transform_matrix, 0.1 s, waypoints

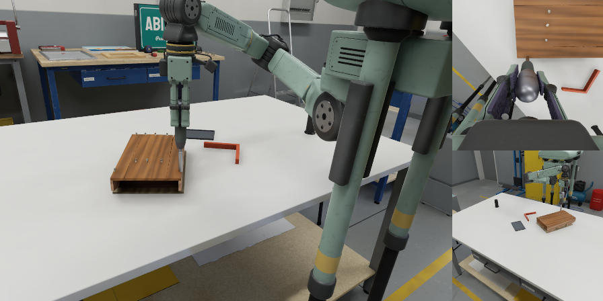R 502 266 220, 1 0 -100, 87 -49 1, 33. Base. Camera -174 598 460, 75 -53 -40, -56 -83 5
matrix: 0.486 0.874 0.008 0.502 0.874 -0.486 0.001 0.266 0.005 0.006 -1.000 0.220; gripper: 0.033
base: 0.000 0.000 0.000

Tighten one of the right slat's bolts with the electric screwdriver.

matrix: 0.479 0.878 -0.002 0.502 0.878 -0.479 -0.003 0.267 -0.004 0.000 -1.000 0.217; gripper: 0.015
